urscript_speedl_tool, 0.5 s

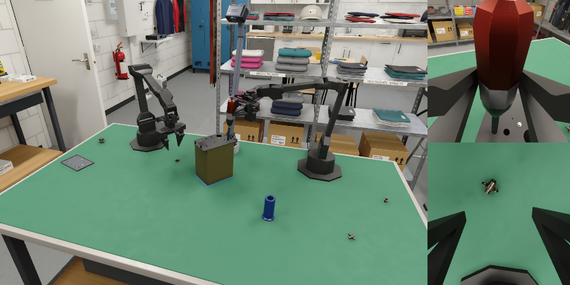R -204 655 1250, -1 100 2, -74 1 -68, 62. L 75 431 1126, -69 27 -67, -71 -4 71, 33. Camera 1507, 0 45 89, 100 0 0

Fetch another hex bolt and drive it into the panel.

speedl(in_tool([0.000, 0.000, 0.000, 0.00, 0.00, 0.00]), a=5) # right
rq_move(17) # right
speedl(in_tool([0.000, 0.000, -0.001, 0.00, 0.00, 0.00]), a=5) # left
rq_move(147) # left
